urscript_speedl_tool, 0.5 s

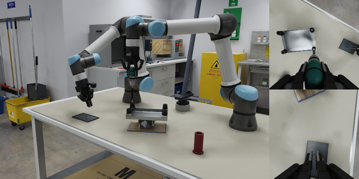R -277 398 1402, 30 95 -6, -49 10 -87, 8. L -12 202 1341, -1 100 0, -97 -1 24, 35. Camera 503, 0 22 98, 100 0 0

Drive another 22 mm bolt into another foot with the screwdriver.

speedl(in_tool([-0.068, 0.024, 0.085, -0.19, -0.46, 0.32]), a=5) # right
rq_move(228) # right
speedl(in_tool([0.000, 0.000, 0.000, 0.00, 0.00, 0.00]), a=5) # left
rq_move(180) # left
